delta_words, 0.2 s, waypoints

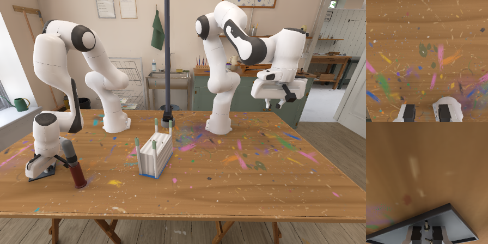R -630 573 625, -30 95 3, -10 0 -100, 12. L 387 261 674, 0 100 -1, -100 0 1, 27. Camera 591, 1 45 89, 100 -1 0

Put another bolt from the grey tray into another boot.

R down 1 near 1 tipaway 0 close 12 L right 0
